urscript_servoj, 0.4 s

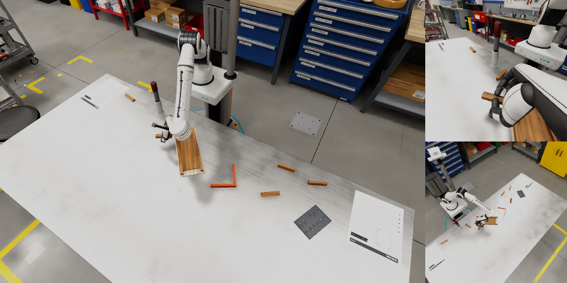R joints -25 45 84 -60 110 159, 573 75 833, 22 -42 -88, -88 -47 0, 0, tips 24 51 155, 26 81 157, 9 63 92, -14 60 82, -31 58 74. Torso joints 467. Base. Camera 1157 757 1847, -53 -33 -78, -52 86 0
servoj([-0.4348, 0.7838, 1.4665, -1.0515, 1.9272, 2.7837])
rq_move(255)
set_thumb([0.024, 0.051, 0.155])
set_index([0.026, 0.081, 0.157])
set_middle([0.009, 0.063, 0.092])
set_ring([-0.014, 0.060, 0.082])
set_little([-0.031, 0.058, 0.074])
set_torso([0.467])
set_base([0.000, 0.000, 0.0000])

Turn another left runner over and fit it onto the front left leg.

servoj([-0.5794, 0.8781, 1.2928, -1.0974, 2.0351, 2.7062])
set_thumb([0.024, 0.055, 0.153])
set_index([0.026, 0.077, 0.155])
set_ring([-0.014, 0.059, 0.082])
set_little([-0.030, 0.058, 0.075])
